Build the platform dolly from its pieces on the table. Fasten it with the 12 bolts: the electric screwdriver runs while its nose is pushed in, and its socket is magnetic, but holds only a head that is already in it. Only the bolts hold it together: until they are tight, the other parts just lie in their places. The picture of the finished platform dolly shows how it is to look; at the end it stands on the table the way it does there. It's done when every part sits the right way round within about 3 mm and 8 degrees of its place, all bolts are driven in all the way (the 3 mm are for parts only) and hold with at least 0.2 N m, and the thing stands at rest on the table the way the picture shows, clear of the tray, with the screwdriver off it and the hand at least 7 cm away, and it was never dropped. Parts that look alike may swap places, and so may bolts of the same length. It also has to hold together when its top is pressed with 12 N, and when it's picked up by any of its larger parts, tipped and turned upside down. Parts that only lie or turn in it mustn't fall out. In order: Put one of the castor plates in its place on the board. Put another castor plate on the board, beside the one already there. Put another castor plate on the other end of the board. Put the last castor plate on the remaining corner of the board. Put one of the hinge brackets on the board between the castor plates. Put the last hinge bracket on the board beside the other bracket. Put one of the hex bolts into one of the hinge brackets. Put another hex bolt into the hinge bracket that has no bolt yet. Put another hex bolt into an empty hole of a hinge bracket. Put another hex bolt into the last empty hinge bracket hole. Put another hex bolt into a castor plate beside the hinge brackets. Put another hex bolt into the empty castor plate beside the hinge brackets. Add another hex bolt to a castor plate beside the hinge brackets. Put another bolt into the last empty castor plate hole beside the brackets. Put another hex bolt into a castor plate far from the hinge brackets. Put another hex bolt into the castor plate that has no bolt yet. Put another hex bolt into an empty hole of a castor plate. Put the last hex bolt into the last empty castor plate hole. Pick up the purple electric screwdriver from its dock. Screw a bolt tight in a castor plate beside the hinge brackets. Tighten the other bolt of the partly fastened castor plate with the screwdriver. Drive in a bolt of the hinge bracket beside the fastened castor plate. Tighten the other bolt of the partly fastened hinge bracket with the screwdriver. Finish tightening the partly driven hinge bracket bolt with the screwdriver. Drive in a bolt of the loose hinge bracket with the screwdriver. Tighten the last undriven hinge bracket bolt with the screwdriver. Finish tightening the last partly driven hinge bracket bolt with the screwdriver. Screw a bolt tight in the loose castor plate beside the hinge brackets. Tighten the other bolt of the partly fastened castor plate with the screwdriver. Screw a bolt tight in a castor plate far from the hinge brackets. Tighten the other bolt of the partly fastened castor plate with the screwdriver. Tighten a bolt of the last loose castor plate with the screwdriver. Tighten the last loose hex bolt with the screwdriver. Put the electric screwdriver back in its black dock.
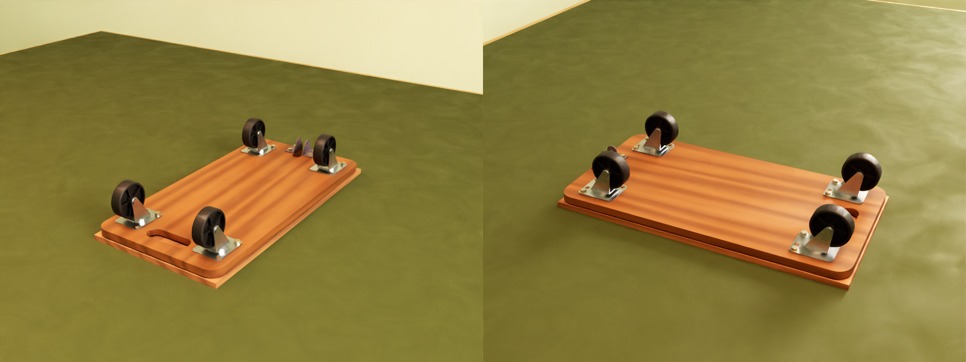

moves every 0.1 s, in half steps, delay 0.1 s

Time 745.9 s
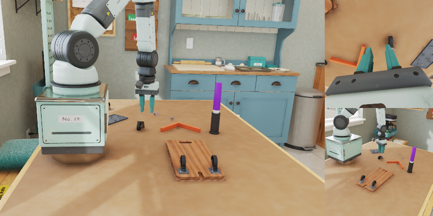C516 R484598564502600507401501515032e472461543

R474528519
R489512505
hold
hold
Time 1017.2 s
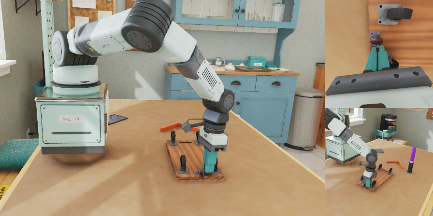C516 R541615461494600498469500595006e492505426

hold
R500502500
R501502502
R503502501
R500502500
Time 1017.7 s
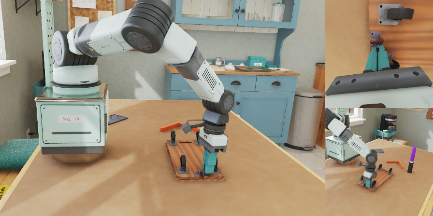C516 R541615462494600498469500595006e492505426

hold
hold
R501502502
hold
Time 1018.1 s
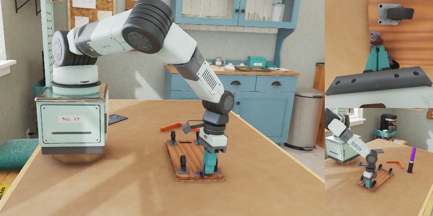C516 R541615461494600498469500595006e492505426

R502500499
hold
hold
hold
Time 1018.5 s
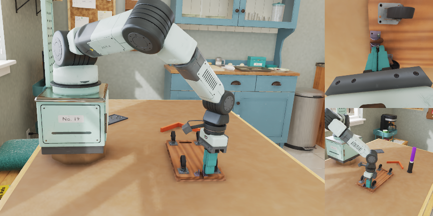C516 R542615461494600498469500595006e493505426

hold
hold
hold
hold
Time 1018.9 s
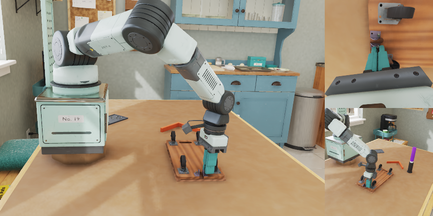C516 R542615461494600498469500595006e493505426

R498500501
hold
R499502498
R499502498500500500514
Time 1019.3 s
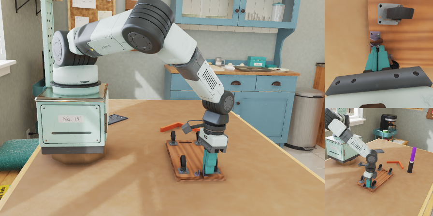C516 R541615462494600498469500595006e492505426

R500502500500500500505
hold
hold
hold
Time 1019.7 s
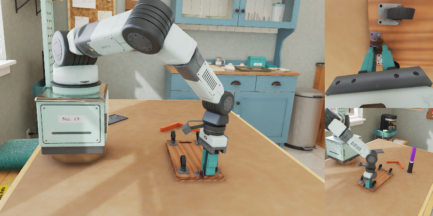C516 R541616462494600498469500595011e493506426

hold
hold
hold
hold
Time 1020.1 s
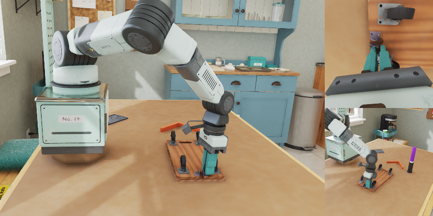C516 R541616462494600498469500595011e493506426

hold
hold
hold
hold
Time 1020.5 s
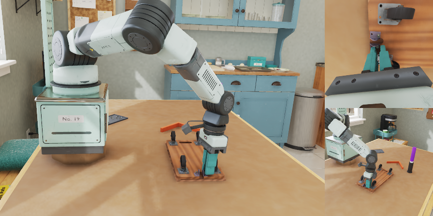C516 R541616462494600498469500595011e493506426

hold
hold
hold
hold
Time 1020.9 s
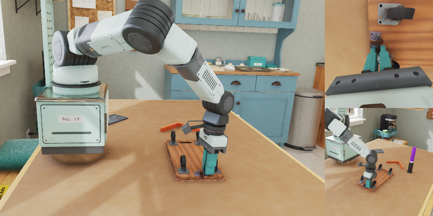C516 R541616462494600498469500595011e493505426

hold
hold
hold
hold
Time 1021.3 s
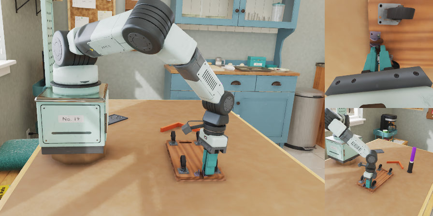C516 R541616462494600498469500595011e493505426

hold
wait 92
R500496500
R503488501
R504474503500502500500
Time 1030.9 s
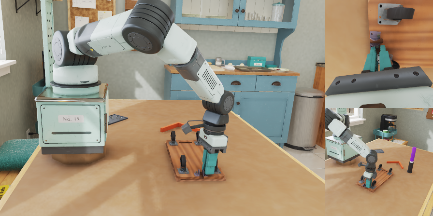C516 R542615462495600498469500595011e492505426

R505458506
R499442521501506497500
R490430538500512496500
R477434558501518493500
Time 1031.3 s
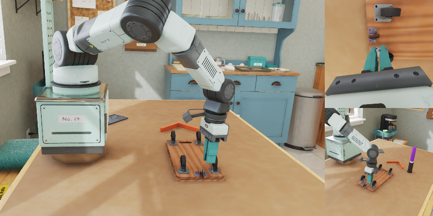C516 R540601467497600498475501597011e490496428

R469444575503522492500
R459458582503526492500e497450526
R453464587505530491500
R449470587507532492500
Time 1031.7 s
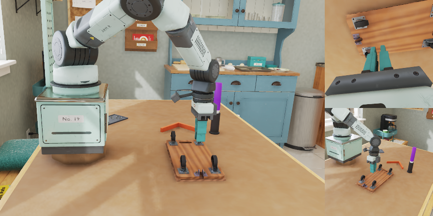C516 R533593483503600501492500600011e489484434

R448474585509534496500
R445478584510536497500
R441480584511536499500e507470539
R442484581510538502500
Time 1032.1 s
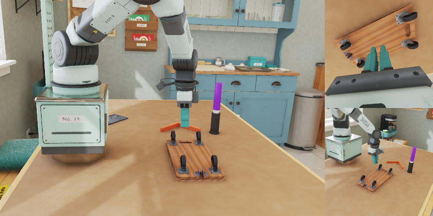C516 R519588503506600507521492598011e490475442

R441486584512540506500
R438488583511542510500
R433490583509544514500e523492547
R429492583506546517500
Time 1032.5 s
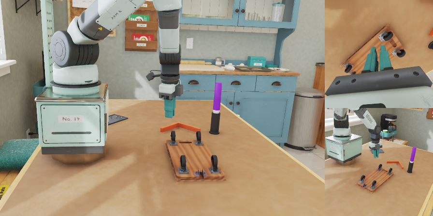C516 R508585519503599512546488588011e494471453

R426494582503550521500
R425496580499550525500
R427498579493550528500
R428500577487550528500
